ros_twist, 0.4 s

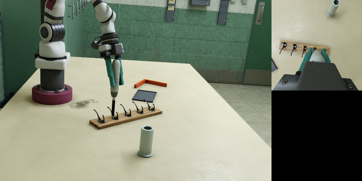R 270 -231 917, 22 -27 -94, -76 -65 1, 30. Camera 238 -1351 1252, 9 95 -31, 99 -7 8

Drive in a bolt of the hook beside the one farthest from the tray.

twist: {linear: {x: 0.005, y: -0.001, z: -0.002}, angular: {x: 0.00, y: 0.00, z: 0.00}}
gripper: {position: 0.000}
